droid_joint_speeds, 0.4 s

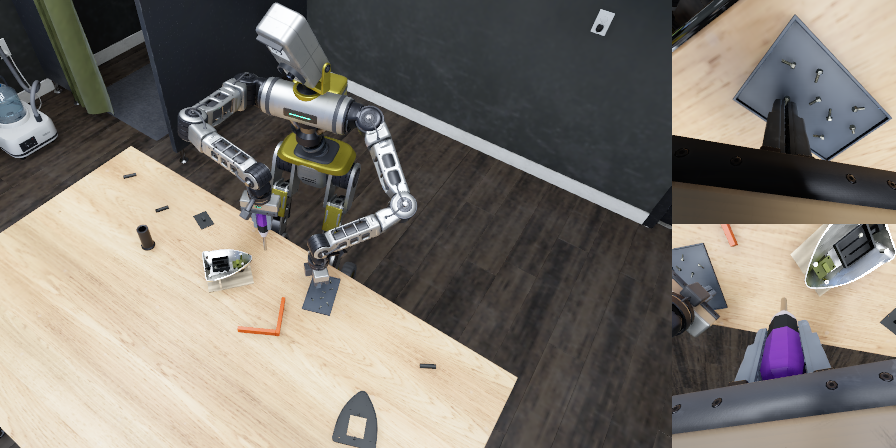R joints 101 9 -97 81 102 -87 61, 451 19 1006, -1 1 -100, 18 -98 -1, 32. L joints 54 41 -74 90 63 -82 -9, 449 205 777, 0 0 -100, 84 55 0, 2. Torso joints 418. Base. Camera 1345 524 2222, -62 -19 -76, -35 94 5

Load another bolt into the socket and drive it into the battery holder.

[0.00, 0.00, 0.00, 0.00, 0.00, 0.00, 0.00, 0.80, 0.00, 0.05, 0.12, 0.12, 0.07, -0.03, 0.26, 0.97, 0.000, 0.000, 0.000, 0.000]
